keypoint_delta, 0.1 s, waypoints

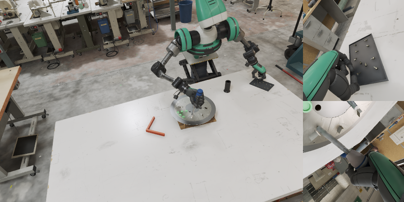R 184 890 922, 16 7 -99, 91 38 17, 0, tips 36 64 103, 20 36 70, 6 35 70, -9 31 66, -21 29 64. L 708 1054 1341, 0 100 0, -85 0 53, 3, tips 17 -34 106, 18 -60 108, 7 -44 74, -10 -40 66, -21 -39 59. Base. Camera 1064, -8 66 75, 99 13 0

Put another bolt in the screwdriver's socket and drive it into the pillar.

R495490500500501500500499500t499502499i502507487m499508487r499510486l499509484 L500500500504499498496499503t500500500i500500500m500501499r500499499l500500499 B499500500
